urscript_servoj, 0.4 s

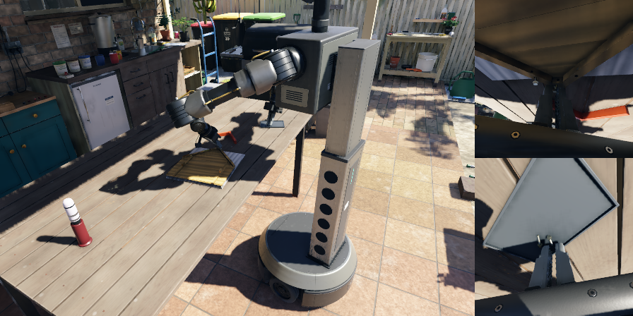R joints 67 50 -104 103 -42 -6 47, 432 -246 25, 1 41 -91, -100 3 0, 7. L joints 61 43 -90 93 -50 6 36, 467 180 48, -7 -56 -82, 99 -12 0, 6. Torso joints 788. Base. Camera -474 1141 767, 56 -65 -51, -78 -63 -4
servoj([1.1613, 0.8686, -1.8209, 1.8010, -0.7385, -0.1027, 0.8138]) # right
rq_move(238) # right
servoj([1.0658, 0.7492, -1.5660, 1.6277, -0.8644, 0.1010, 0.6342]) # left
rq_move(241) # left
set_torso([0.788])
set_base([0.000, 0.000, 0.0000])

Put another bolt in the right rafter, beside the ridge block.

servoj([1.1443, 0.8576, -1.8223, 1.7771, -0.7260, -0.1014, 0.7989]) # right
rq_move(254) # right
servoj([1.1602, 0.6376, -1.6586, 1.4573, -0.9953, 0.2796, 0.3482]) # left
rq_move(255) # left
set_base([0.000, 0.000, 0.0001])
